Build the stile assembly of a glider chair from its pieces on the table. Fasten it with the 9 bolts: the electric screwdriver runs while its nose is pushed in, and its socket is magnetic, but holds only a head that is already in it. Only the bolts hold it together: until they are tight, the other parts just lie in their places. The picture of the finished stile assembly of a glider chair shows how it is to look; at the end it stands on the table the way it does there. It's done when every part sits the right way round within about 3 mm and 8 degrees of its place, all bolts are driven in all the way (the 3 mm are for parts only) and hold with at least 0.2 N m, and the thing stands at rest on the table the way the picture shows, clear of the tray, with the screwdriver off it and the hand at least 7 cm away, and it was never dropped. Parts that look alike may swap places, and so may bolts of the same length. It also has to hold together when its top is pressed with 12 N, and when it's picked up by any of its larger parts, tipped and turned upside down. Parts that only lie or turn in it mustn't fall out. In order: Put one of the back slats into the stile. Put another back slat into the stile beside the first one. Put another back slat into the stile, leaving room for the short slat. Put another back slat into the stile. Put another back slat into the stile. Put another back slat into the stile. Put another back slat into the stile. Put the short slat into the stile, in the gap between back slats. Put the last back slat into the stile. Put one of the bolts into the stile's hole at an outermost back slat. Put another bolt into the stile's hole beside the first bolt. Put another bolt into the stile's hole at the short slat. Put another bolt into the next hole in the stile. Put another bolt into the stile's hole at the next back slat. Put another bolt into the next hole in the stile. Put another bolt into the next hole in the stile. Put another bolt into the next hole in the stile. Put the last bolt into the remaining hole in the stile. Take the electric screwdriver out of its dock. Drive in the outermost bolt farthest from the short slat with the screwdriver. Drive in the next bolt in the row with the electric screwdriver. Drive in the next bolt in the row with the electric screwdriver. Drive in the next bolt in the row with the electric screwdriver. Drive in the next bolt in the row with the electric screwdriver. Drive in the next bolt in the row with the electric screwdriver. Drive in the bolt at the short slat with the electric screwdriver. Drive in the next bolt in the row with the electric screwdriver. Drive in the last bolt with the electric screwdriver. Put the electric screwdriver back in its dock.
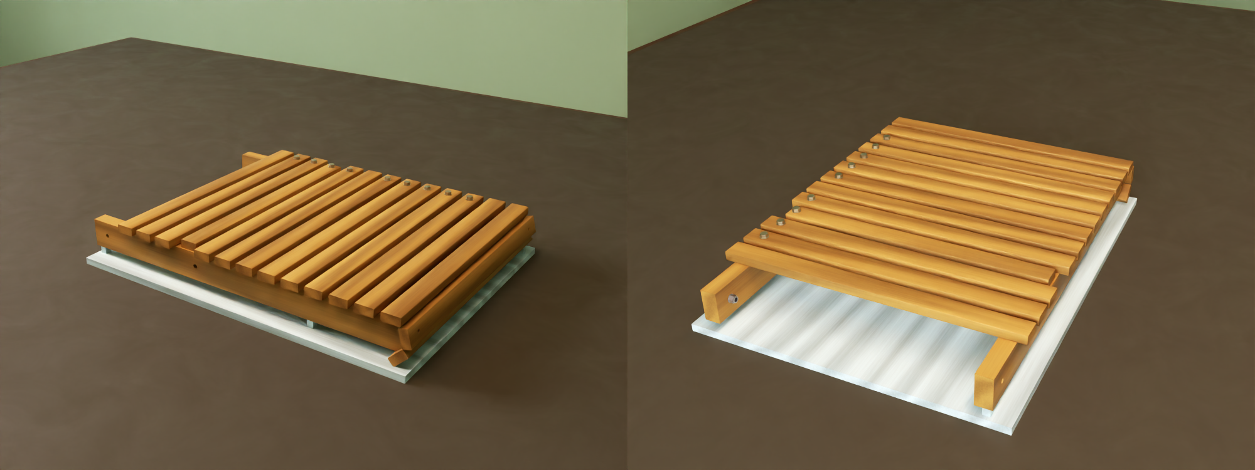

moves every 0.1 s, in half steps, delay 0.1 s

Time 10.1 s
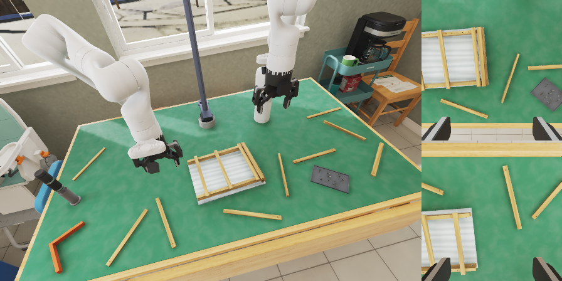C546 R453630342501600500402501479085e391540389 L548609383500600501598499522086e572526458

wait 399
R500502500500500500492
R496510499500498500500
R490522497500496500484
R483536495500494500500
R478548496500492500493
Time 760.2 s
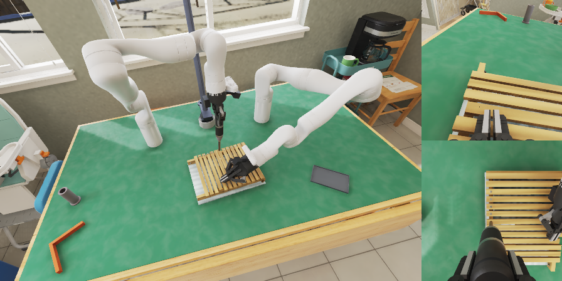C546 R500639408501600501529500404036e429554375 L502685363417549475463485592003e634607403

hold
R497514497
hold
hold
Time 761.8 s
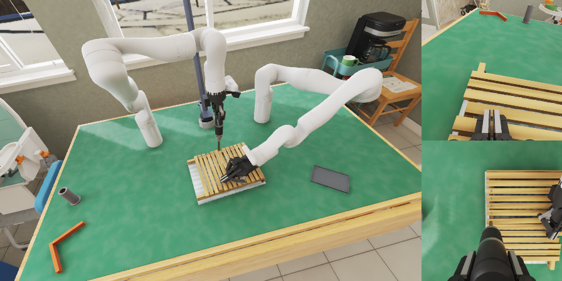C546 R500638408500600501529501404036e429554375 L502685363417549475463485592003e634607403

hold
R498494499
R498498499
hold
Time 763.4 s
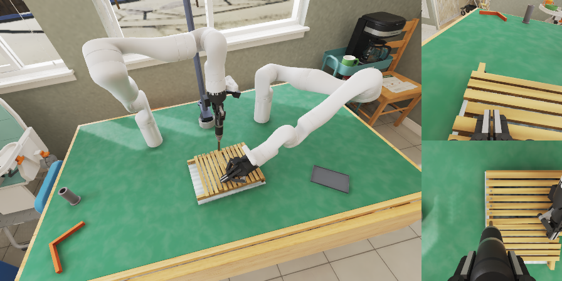C546 R500638408500600500528500404036e429553375 L502685363417549475463485592003e634607403

R498504501
R498502501
R496502499
hold
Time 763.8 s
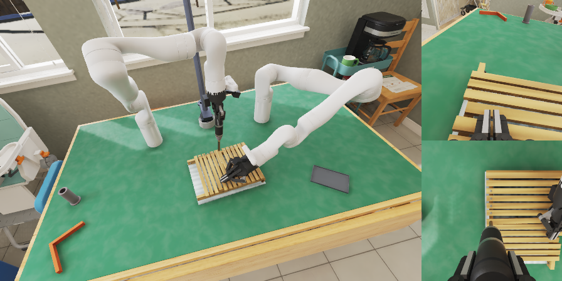C546 R500638408500600500529500404036e429553375 L502685363417549475463485592003e634607403

R494504498
hold
R494502498
R497504497
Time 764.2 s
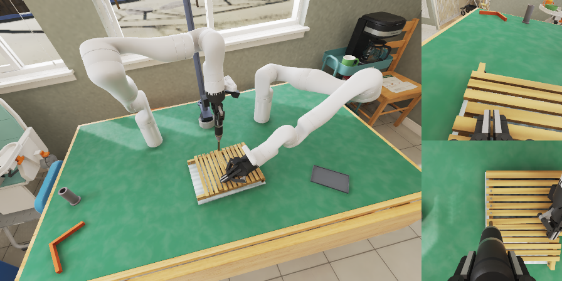C546 R499638408501600501528500404036e427553375 L502685363417549475463485592003e634607403

R499504498
hold
R501504498499500504500
R501504498
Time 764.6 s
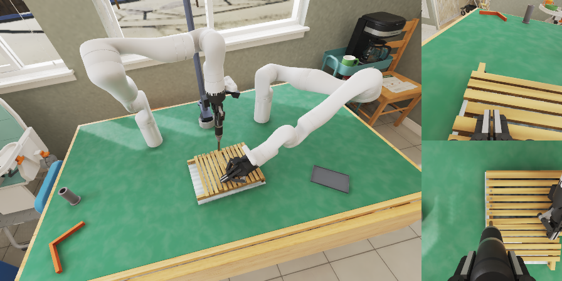C546 R500638408501600501528501404036e428553375 L502685363417549475463485592003e634607403

hold
R500504500
hold
R498506499
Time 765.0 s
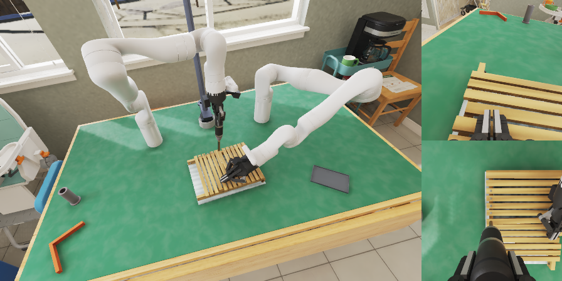C546 R500638408500600501529501404036e428554375 L502685363417549475463485592003e634607403

hold
hold
R498504499
hold
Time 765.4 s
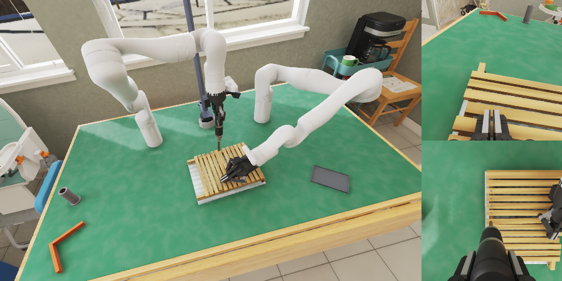C546 R500639408500600501529501404036e428554375 L502685363417549475463485592003e634607403

hold
R498506499
hold
hold
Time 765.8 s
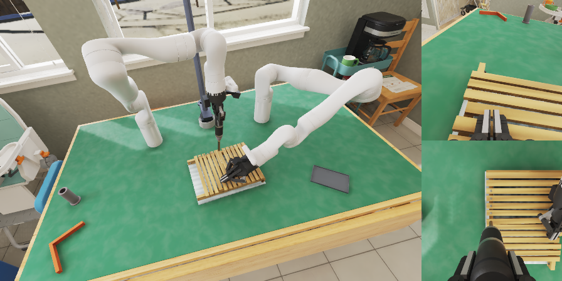C546 R500639408500600501529501404036e429554375 L502685363417549475463485592003e634607403

R498506499
hold
hold
hold
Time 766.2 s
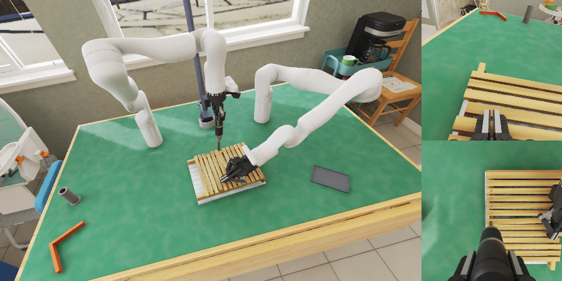C546 R500639408500600501529501404036e429554375 L502685363417549475463485592003e634607403

hold
hold
hold
R498508499
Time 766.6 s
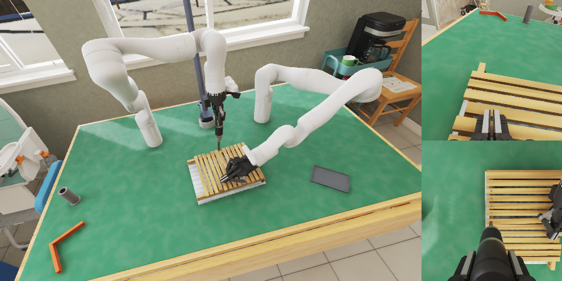C546 R500639408500600501529501404036e429554375 L502685363417549475463485592003e634607403

hold
hold
hold
hold
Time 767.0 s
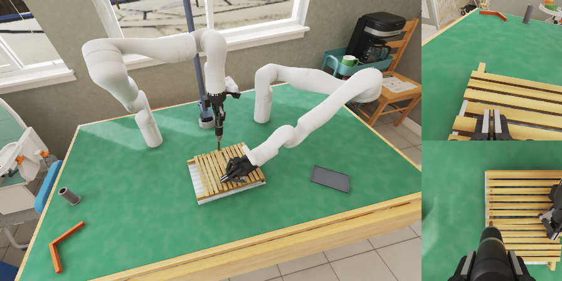C546 R500639408500600501529501404036e429554375 L502685363417549475463485592003e634607403

R496508499
hold
hold
R498508499
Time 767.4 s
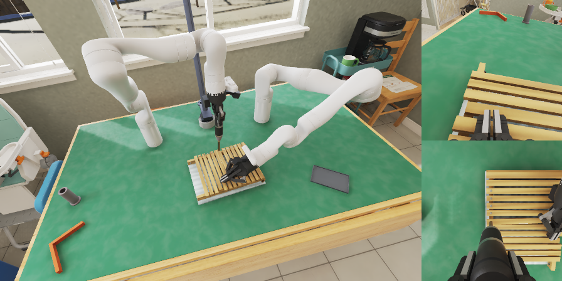C546 R500639408500600501529500404036e429553375 L502685363417549475463485592003e634607403

hold
R498510499
hold
hold
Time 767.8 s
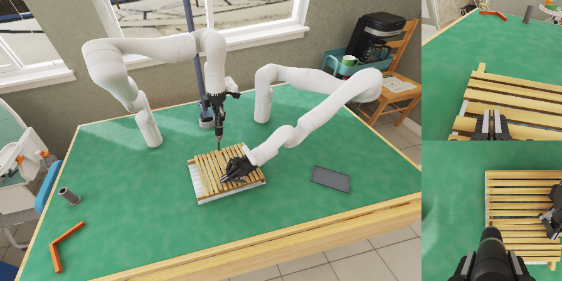C546 R500639408500600501529501404036e429554375 L502685363417549475463485592003e634607403

hold
hold
hold
hold
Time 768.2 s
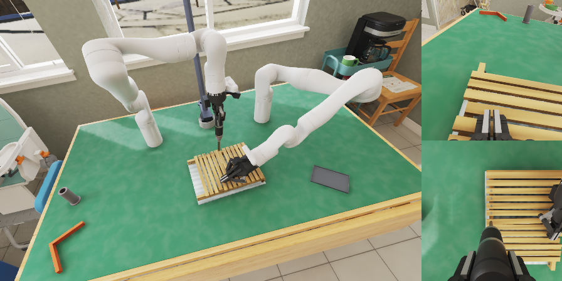C546 R500639408500600501529500404036e429554375 L502685363417549475463485592003e634607403

hold
hold
hold
R499512498
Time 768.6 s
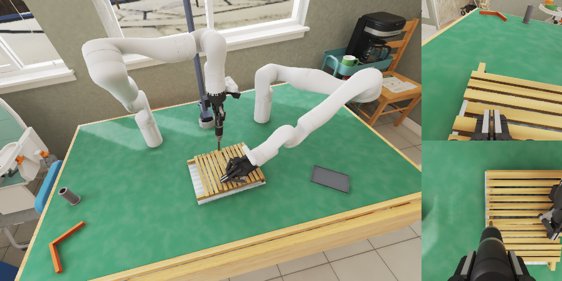C546 R500639408500600501529500404036e429554375 L502685363417549475463485592003e634607403

hold
hold
R496514499
hold
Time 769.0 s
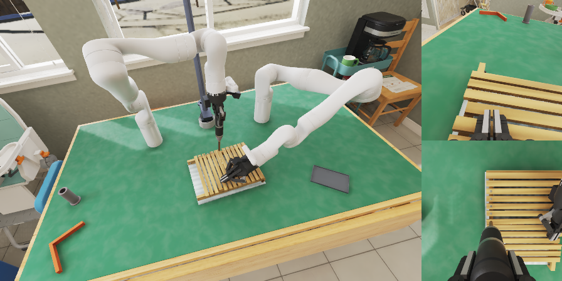C546 R500639408500600501529501404036e429554375 L502685363417549475463485592003e634607403

hold
R496514499
hold
hold
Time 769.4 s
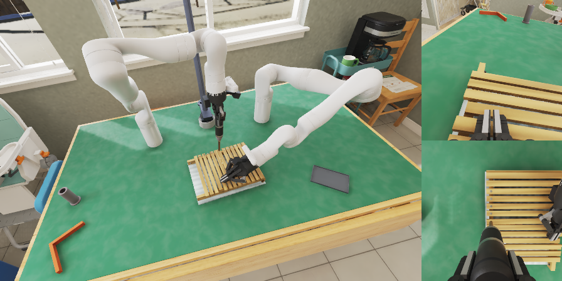C546 R500639408500600501529500404036e429554375 L502685363417549475463485592003e634607403

hold
hold
hold
hold
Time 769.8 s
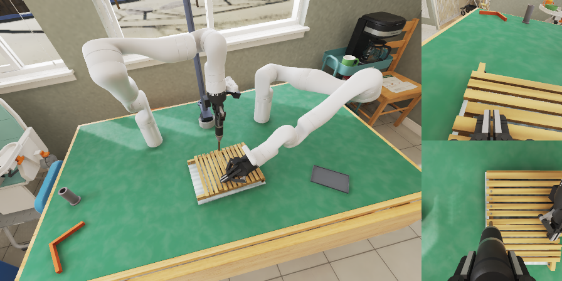C546 R500639408500600501529500404036e429554375 L502685363417549475463485592003e634607403

hold
hold
hold
hold
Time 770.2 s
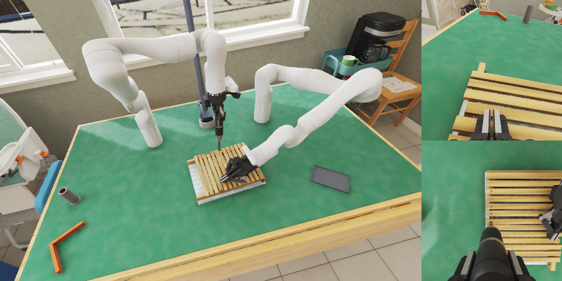C546 R500639408500600501529500404036e429554375 L502685363417549475463485592003e634607403

hold
hold
R496512499
R496510499
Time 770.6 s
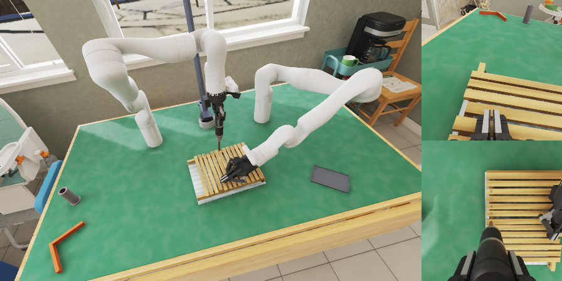C546 R500639408500600501529500404036e429554375 L502685363417549475463485592003e634607403

R498506499
R498500499
R498494499
R498492499
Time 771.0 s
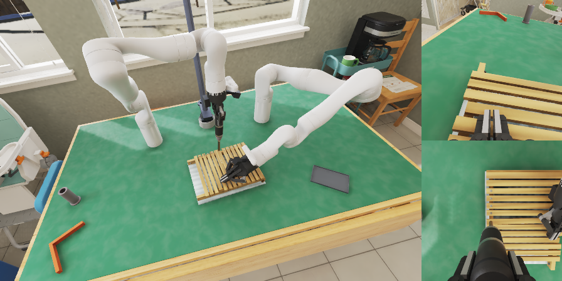C546 R500638408500600500529500404036e429553375 L502685363417549475463485592003e634607403

R500492500
R500490500
hold
R496496499
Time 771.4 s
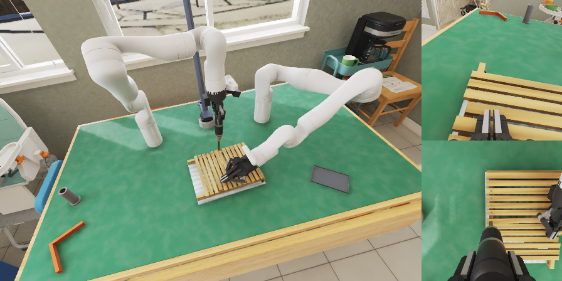C546 R500637408500600501529501404036e428553376 L502685363417549475463485592003e634607403

hold
R498500499
R500502500
R500504500
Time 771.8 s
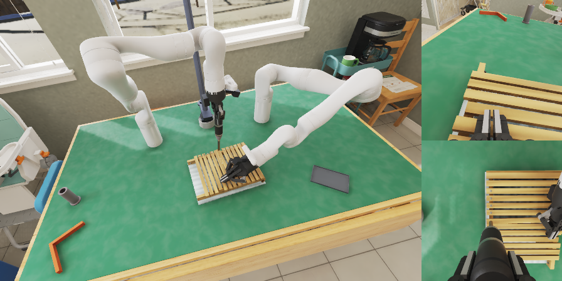C546 R500637408501600501528501404036e428553375 L502685363417549475463485592003e634607403

R498504499
R498502499
R500502500
R500504500
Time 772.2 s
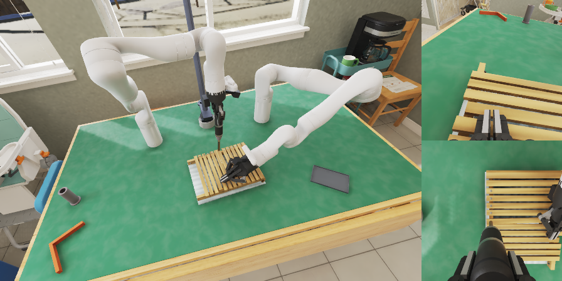C546 R500638408501600501528501404036e428553375 L502685363417549475463485592003e634607403

R502504501
hold
R502504501
R502504501
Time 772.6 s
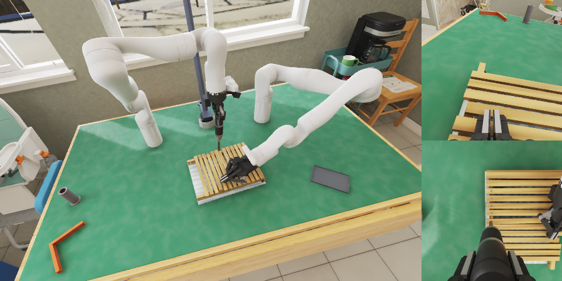C546 R500638408500600501528501404036e429553376 L502685363417549475463485592003e634607403

hold
hold
hold
R498504501
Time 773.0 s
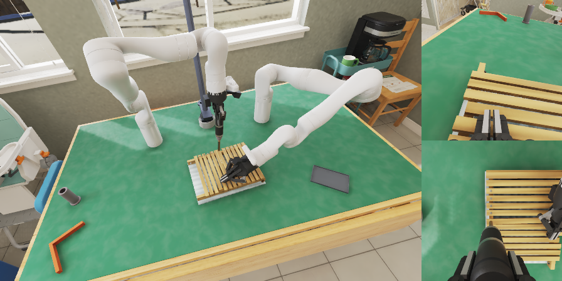C546 R500638408500600501528501404036e429553376 L502685363417549475463485592003e634607403

Re496506493
R496502501
hold
R496502499
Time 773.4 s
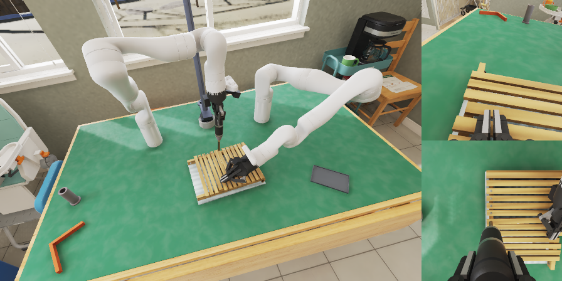C546 R500638408500600500528500404036e429553375 L502685363417549475463485592003e634607403

R496502499
hold
R494504498
R495504496
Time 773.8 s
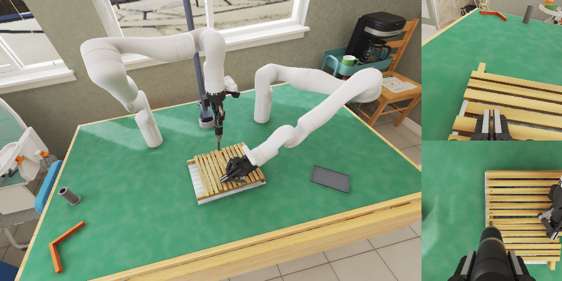C546 R500638408501600501528500404036e428553375 L502685363417549475463485592003e634607403

hold
R497502497
hold
hold
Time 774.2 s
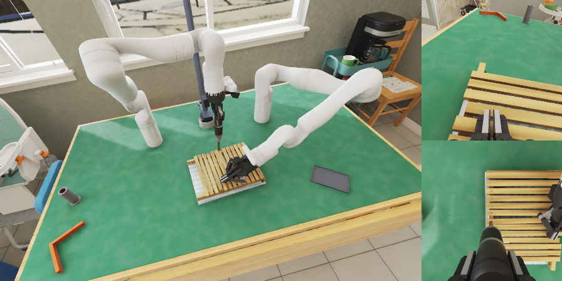C546 R499638408501600501528501404036e427553375 L502685363417549475463485592003e634607403

R499504498
R501504498
R501504498
R501504498
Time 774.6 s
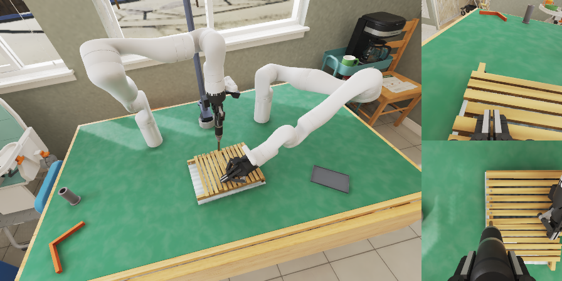C546 R500638407501600501528501404036e428553375 L502685363417549475463485592003e634607403

hold
hold
R498504499
R498506501
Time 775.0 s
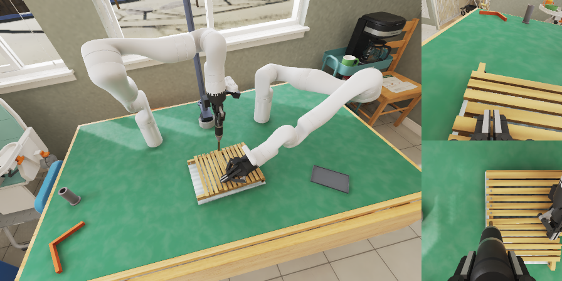C546 R500638407500600501528501404036e428554375 L502685363417549475463485592003e634607403

hold
hold
R498506499
hold
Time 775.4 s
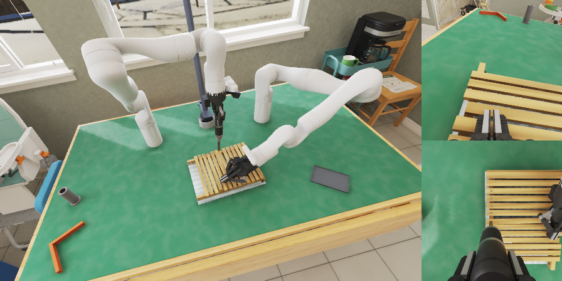C546 R500639408500600501529501404036e428553375 L502685363417549475463485592003e634607403

hold
hold
R500506500
hold
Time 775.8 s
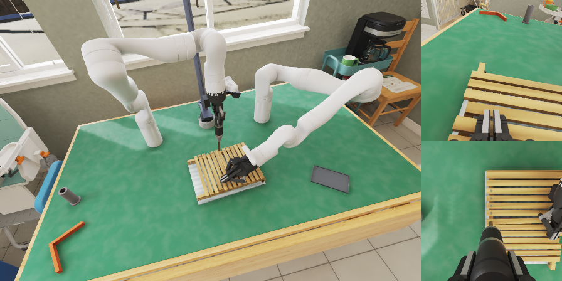C546 R500639408500600501529501404036e428553375 L502685363417549475463485592003e634607403

R498506499
hold
hold
hold
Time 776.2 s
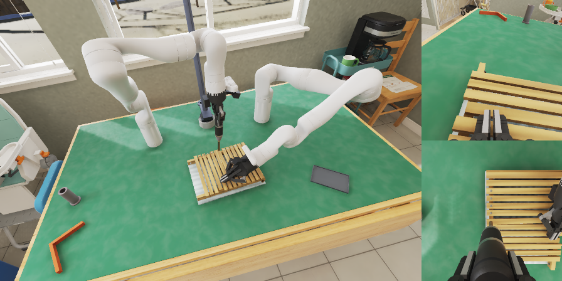C546 R500639408500600501529501404036e429553375 L502685363417549475463485592003e634607403

hold
hold
R498508499
hold
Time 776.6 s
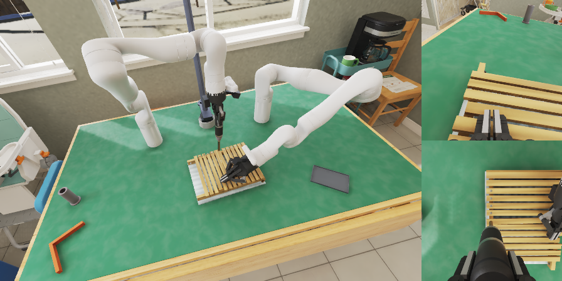C546 R500639408500600501528501404036e429553375 L502685363417549475463485592003e634607403

hold
hold
hold
R499508498
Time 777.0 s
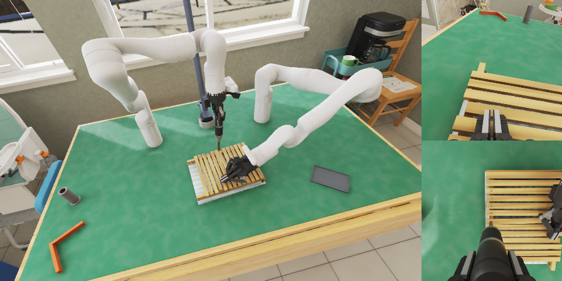C546 R500639408500600501528501404036e429553375 L502685363417549475463485592003e634607403

hold
R498508499
R498508499
hold
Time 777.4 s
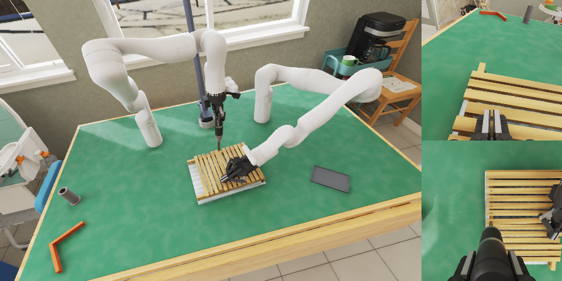C546 R500639408500600501529501404036e429554375 L502685363417549475463485592003e634607403

hold
hold
hold
R498508499
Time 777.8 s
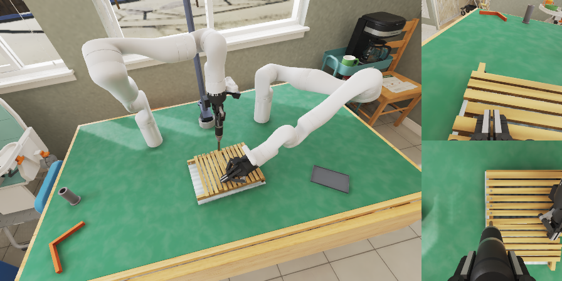C546 R500639408500600501529501404036e429554375 L502685363417549475463485592003e634607403

hold
R498510499
hold
hold
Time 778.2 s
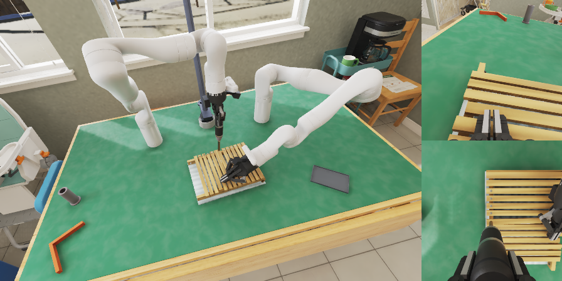C546 R500639408500600501529501404036e429553375 L502685363417549475463485592003e634607403

hold
R498512499
hold
hold
